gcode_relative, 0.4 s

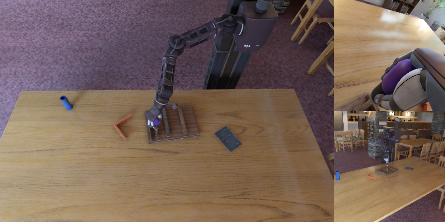R 525 -569 187, 13 10 -99, 63 -78 0, 22, tips 14 21 105, 20 54 105, 5 57 105, -9 36 47, -18 35 43. Base. Camera 1053 -551 1180, -52 4 -85, 4 100 2

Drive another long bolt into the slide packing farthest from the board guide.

G91 G1 X0.4 Y0.3 Z23.7 A0.0 B0.0 C0.0 S7.2
